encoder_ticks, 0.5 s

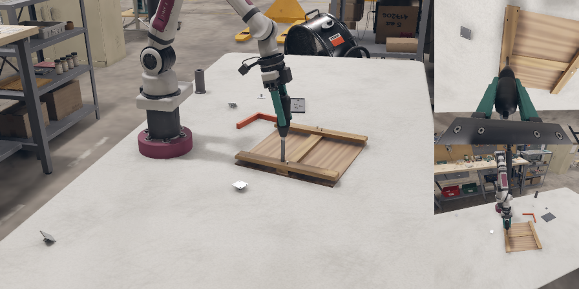R joints 10 16 118 -10 35 -9, 391 -69 920, 26 -5 -97, 17 98 0, 35. Camera 624 -1317 1419, -30 86 -41, 95 31 -4
2159,2234,3393,1939,2449,1950,35

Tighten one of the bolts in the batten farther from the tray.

2160,2239,3398,1946,2436,1952,0
